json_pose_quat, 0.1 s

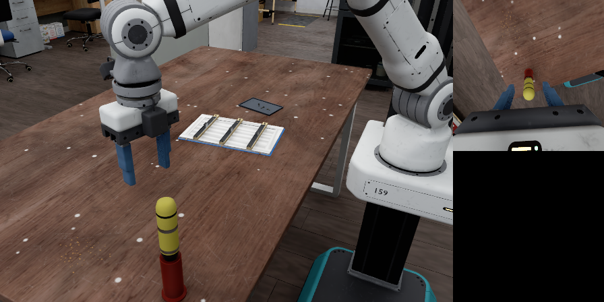R 576 -388 264, 1 -1 -100, -96 26 -1, 59. Base. Camera 979 -30 603, -76 -40 -51, -46 89 0
{"arm": {"position": [0.576, -0.388, 0.264], "rotation": [0.000, 0.607, -0.795, 0.004], "gripper": 0.059}, "base": [0.000, 0.000, 0.000]}

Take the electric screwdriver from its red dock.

{"arm": {"position": [0.589, -0.356, 0.263], "rotation": [-0.001, 0.670, -0.742, 0.000]}}
